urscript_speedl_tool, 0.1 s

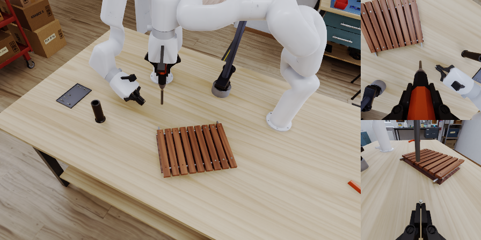R -129 810 758, 77 45 -46, -51 0 -86, 2. L -24 576 704, -1 100 1, -100 -1 2, 31. Camera 887, 6 78 62, 100 -8 0

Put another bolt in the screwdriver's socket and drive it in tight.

speedl(in_tool([0.057, -0.027, 0.153, -0.02, 0.41, -0.03]), a=5) # right
rq_move(255) # right
speedl(in_tool([-0.014, 0.023, 0.047, 0.00, 0.00, 0.00]), a=5) # left
rq_move(255) # left
